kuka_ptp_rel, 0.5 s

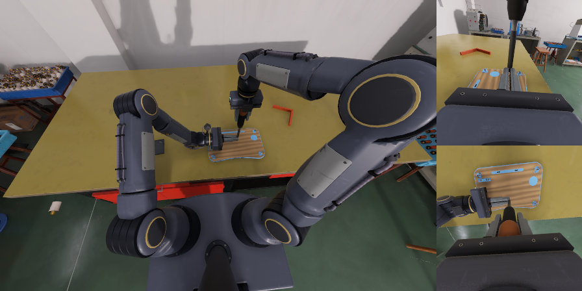R joints -34 22 -19 96 -13 69 21, 439 -140 257, 0 0 -100, 0 -100 0, 34. L joints -8 68 -1 100 93 65 14, 439 -130 103, 0 -100 -8, -100 -1 1, 2. Torso joints 480. Base. Camera 41 -6 718, 51 -4 -86, -9 -100 0

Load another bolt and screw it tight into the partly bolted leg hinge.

R: PTP_REL {A1 -0.23, A2 -0.40, A3 0.04, A4 -0.31, A5 -0.06, A6 0.75, A7 0.09}
R: GRIP(24.1)
L: PTP_REL {A1 -0.14, A2 -0.11, A3 -0.13, A4 -0.28, A5 -0.62, A6 0.09, A7 0.70}
L: GRIP(12.3)
